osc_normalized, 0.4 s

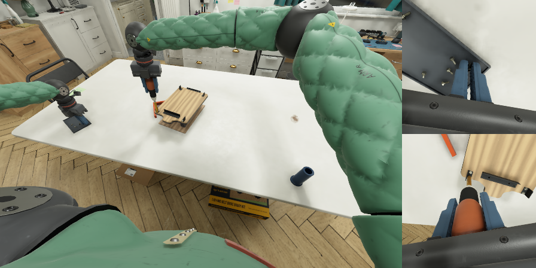R 653 388 223, -3 2 -100, 31 -95 -3, 34. L 543 806 16, 0 0 -100, 2 -100 0, 6. Camera 136 29 602, 63 15 -76, 24 -97 1

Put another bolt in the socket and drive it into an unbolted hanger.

[0.000, -0.007, 0.014, 0.000, -0.006, 0.004, 1.00, 0.001, -0.001, 0.000, 0.000, 0.000, 0.000, 1.00]
